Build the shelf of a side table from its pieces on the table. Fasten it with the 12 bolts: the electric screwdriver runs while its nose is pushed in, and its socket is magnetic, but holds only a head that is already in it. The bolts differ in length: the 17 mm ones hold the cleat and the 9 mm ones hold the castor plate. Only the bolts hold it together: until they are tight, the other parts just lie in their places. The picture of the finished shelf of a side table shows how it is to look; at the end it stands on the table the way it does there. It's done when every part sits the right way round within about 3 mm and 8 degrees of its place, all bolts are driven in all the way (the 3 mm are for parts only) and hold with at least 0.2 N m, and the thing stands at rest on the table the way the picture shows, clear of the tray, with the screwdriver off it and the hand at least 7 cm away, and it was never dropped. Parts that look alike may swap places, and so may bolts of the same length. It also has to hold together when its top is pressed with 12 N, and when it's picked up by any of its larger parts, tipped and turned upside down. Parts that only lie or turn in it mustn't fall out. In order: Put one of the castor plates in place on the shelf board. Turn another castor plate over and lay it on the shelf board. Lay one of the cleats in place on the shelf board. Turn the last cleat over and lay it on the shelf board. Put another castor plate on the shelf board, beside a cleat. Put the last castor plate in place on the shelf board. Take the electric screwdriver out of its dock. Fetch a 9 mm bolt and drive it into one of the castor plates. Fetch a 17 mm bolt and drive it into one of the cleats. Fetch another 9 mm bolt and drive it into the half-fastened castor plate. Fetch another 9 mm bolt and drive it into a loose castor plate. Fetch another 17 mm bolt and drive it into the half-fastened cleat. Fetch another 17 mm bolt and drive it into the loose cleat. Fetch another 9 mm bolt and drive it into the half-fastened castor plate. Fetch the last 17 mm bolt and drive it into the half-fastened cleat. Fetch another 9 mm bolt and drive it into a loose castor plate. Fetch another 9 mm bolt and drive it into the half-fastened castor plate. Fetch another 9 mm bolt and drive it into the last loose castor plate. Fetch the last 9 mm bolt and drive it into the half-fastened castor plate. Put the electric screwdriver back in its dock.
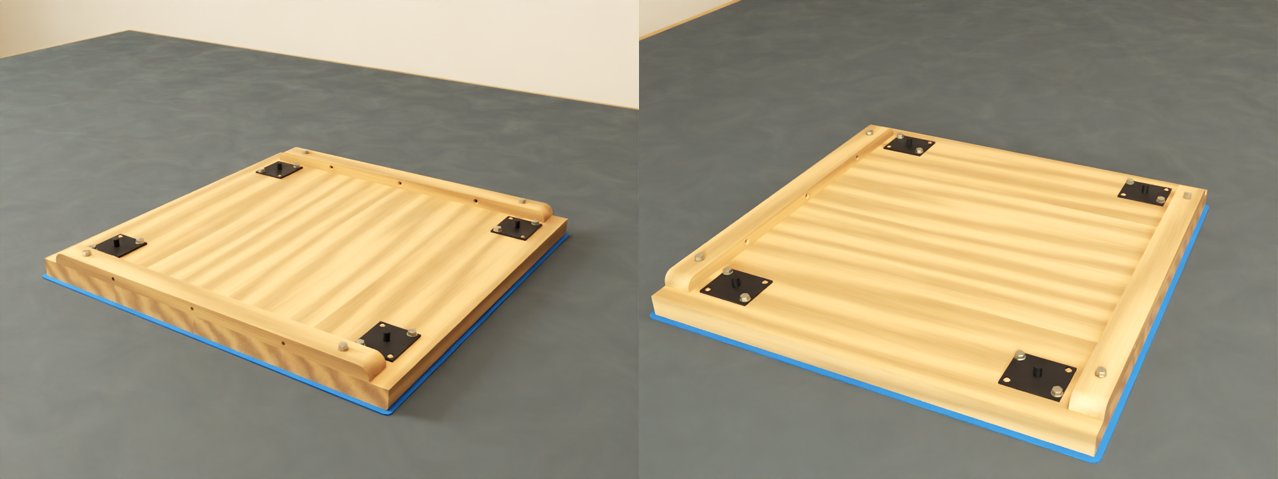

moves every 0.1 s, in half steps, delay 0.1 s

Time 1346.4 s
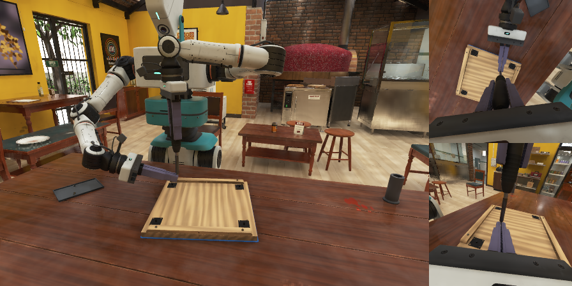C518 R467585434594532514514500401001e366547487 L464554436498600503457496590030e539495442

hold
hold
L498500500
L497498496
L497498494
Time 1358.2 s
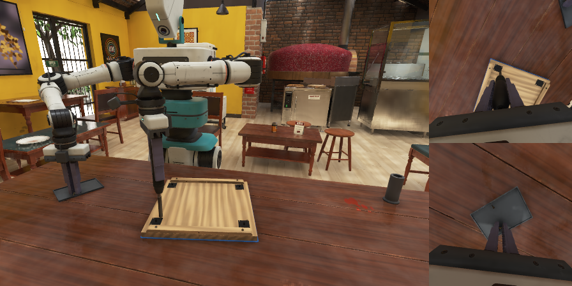C518 R371607443500600501600500509010e332518499 L457572400498600503457497590030e521502437

hold
hold
hold
hold
R500500500500500500497
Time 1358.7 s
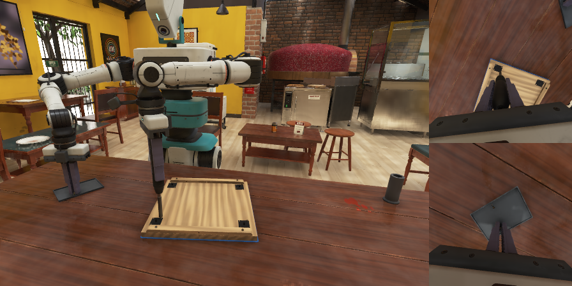C518 R371607443500600501600499509006e332518499 L457572400498600503457497590030e521502437

hold
hold
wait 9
R498500502 L500502500
R497500505 L500504500
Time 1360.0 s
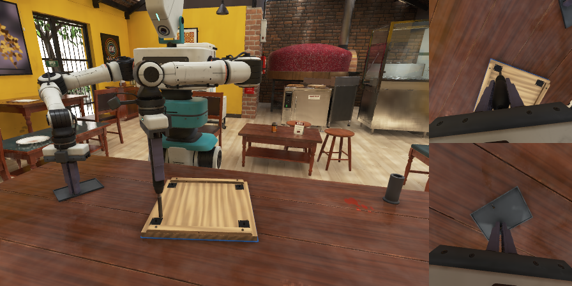C518 R371607443500600501600499509006e332518499 L457572400498600503457497590030e521502437

R491500508
R488500510 L500498500
R486500511 L502498500
R487500508 L504498499
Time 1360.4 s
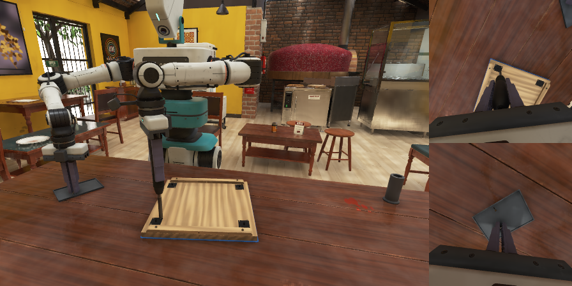C518 R369607445500600501600499509006e331518501 L457572400498600503457497590030e521502437

R493500505 L504498501
R500500502500500502504
L500500502
R500500500500500500500 L496502503
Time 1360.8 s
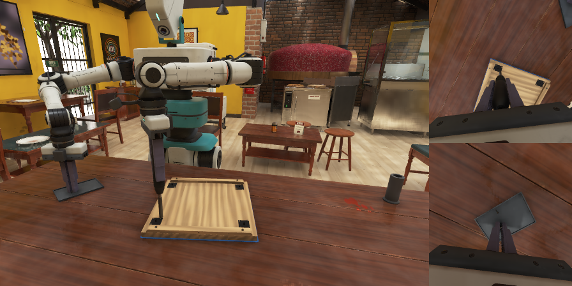C518 R368607446500600501600500509006e330517502 L457572401497600503457496590030e522503437

L496502501
L496502499
L499502496
R500496500 L501502496
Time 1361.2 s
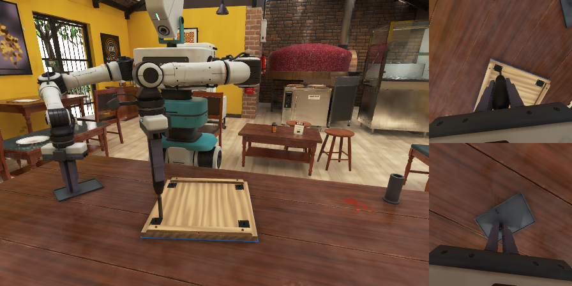C518 R368607446500600501600500508010e330517502 L457572400499600503457497590030e521502437

R499488496 L500504498
R500482490496500501500 L500508500
R502482477492500499503 L500512502
R501484469489500498500 L502514502
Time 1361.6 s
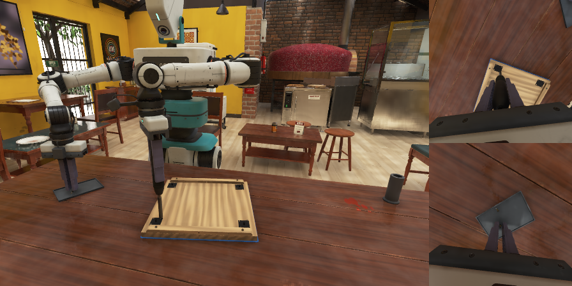C518 R368604445500600499600500509010e330517502 L457572400498600503457496590030e521503437

R501488473489500498500 L502514502
R501492482492500499495 L502514500
R500496490 L500512500
hold
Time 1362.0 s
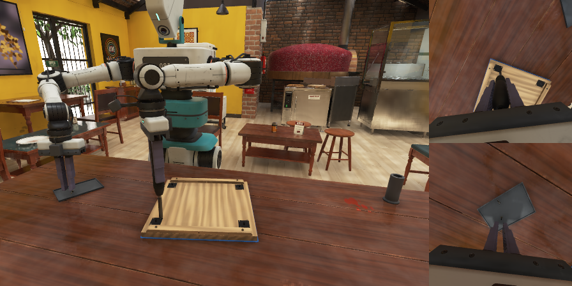C518 R368602440501600492600500509013e329516502 L457573401498600503457497590030e521503437

hold
L502510500
hold
L500510500
